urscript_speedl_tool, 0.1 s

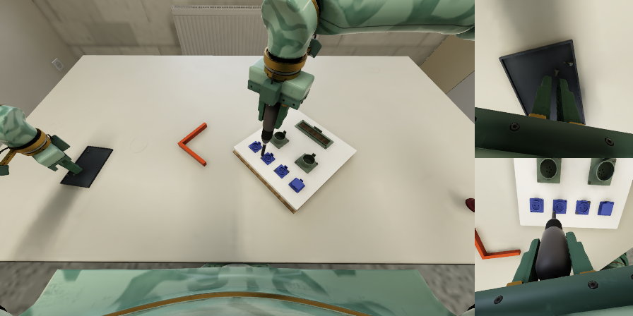R 79 298 295, 0 100 0, 82 0 -57, 34. L -517 481 262, 0 100 0, -82 0 57, 9. Base. Head 0 58. Camera 507, 0 85 53, 100 0 0

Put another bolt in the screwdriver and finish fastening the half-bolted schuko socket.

speedl(in_tool([0.000, 0.000, 0.000, 0.00, 0.00, 0.00]), a=5) # right
rq_move(255) # right
speedl(in_tool([0.018, 0.005, 0.027, 0.01, 0.02, -0.04]), a=5) # left
rq_move(233) # left
set_base([0.000, 0.000, 0.00])
set_head([0.00, 0.00])
